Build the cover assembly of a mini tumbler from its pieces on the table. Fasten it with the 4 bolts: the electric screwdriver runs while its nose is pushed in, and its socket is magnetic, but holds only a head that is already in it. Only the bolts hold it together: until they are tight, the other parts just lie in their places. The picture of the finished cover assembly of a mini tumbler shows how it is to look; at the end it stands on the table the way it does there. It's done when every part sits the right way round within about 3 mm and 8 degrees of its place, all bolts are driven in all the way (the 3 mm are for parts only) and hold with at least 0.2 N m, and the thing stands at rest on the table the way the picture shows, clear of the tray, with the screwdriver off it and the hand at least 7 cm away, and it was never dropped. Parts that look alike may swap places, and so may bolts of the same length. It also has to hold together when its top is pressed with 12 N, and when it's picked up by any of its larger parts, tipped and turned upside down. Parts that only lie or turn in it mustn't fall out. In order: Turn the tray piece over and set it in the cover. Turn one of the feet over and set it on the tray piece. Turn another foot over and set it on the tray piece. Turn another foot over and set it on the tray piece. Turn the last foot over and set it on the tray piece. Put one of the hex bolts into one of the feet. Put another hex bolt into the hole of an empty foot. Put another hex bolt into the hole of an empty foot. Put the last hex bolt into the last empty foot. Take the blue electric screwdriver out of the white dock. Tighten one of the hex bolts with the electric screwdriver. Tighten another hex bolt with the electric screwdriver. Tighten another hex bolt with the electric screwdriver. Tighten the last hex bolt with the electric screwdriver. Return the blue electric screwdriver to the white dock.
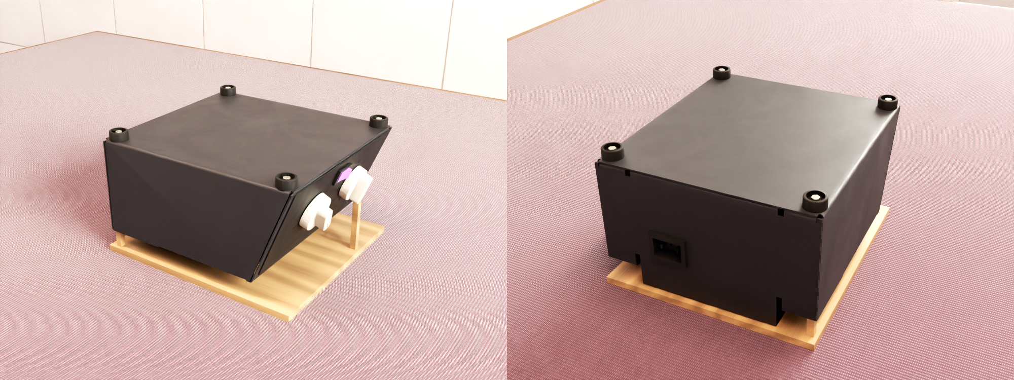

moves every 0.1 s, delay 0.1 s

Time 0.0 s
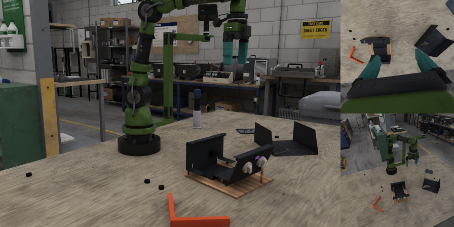C511 R556509510500600500564500577094e482463533

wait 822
R501500501
R503500503499502499500
R507500507498504499500
R514500514496506498500
R520500520494509497500
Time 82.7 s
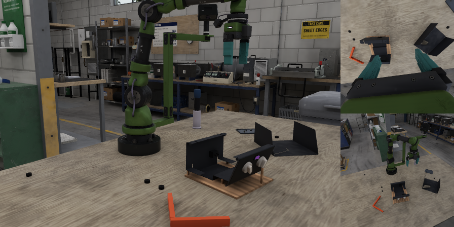C511 R557509511501600499566501575094e483463533

R525500526492512496500
R528500530491514495500
R528501530491514495500
R528503528491514495500
